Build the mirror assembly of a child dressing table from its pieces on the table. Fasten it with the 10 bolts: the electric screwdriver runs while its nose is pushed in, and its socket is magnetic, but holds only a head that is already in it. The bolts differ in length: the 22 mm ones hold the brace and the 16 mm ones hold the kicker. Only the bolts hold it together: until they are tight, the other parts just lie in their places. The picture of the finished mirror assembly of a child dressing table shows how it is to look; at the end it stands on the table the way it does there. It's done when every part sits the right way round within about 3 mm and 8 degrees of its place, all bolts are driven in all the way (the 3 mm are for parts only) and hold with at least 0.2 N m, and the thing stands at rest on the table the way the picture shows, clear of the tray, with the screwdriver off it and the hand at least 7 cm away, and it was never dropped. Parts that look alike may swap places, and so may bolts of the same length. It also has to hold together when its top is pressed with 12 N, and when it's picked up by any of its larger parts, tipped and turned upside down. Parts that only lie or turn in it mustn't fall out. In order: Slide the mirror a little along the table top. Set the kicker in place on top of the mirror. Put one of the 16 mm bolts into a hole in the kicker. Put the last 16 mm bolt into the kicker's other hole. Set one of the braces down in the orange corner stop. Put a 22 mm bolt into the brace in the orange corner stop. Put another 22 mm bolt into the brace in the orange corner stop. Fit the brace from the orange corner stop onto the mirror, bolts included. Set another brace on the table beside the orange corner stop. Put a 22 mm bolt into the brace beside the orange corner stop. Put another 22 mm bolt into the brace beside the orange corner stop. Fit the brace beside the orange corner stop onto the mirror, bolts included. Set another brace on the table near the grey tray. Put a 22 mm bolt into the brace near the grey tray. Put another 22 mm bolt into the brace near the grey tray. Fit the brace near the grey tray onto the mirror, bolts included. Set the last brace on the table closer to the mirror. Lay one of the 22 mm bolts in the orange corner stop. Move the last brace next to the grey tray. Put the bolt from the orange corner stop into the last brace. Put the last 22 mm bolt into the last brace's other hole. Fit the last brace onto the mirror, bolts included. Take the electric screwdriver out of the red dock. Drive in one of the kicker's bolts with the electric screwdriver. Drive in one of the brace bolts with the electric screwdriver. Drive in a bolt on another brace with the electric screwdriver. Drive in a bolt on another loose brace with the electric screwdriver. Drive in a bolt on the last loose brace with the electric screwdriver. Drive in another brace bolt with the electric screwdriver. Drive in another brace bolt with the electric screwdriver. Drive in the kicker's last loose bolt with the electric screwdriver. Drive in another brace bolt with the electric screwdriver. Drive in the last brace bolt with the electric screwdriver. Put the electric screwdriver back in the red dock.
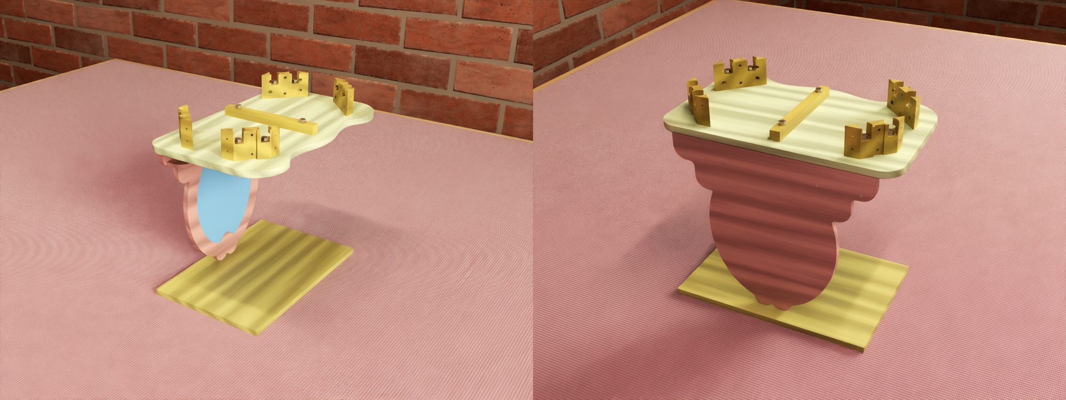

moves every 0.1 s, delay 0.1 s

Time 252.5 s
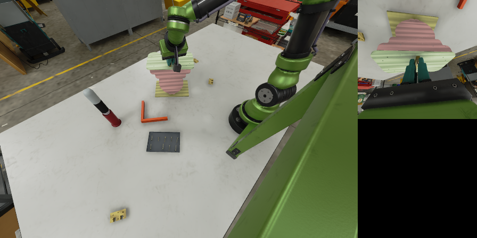C559 R489587377483585550405500467011e570507344

hold
hold
hold
hold
hold
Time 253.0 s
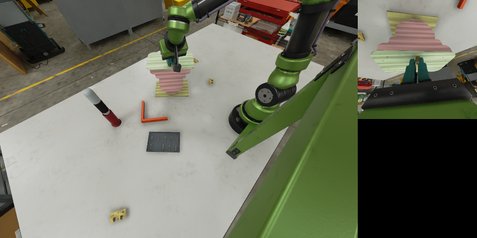C559 R489587377483585550405500467011e570507344

hold
hold
hold
hold
hold
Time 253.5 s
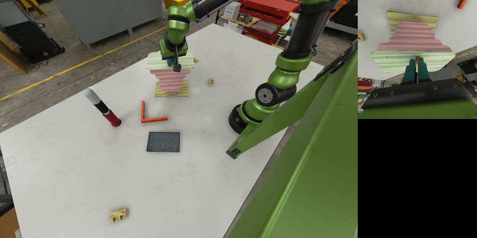C559 R489587377483585550405500467011e570507344

hold
hold
hold
hold
hold
